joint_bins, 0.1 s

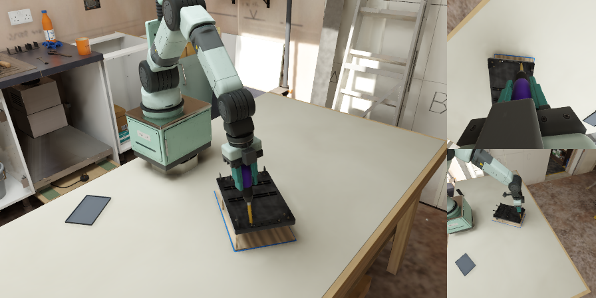R joints 19 40 -1 90 7 46 -3, 525 -192 231, 9 5 -99, -35 -93 -8, 34. Camera 1073 -875 838, -59 64 -50, 75 66 -3

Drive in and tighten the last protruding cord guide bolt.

128 128 128 128 128 128 128 0
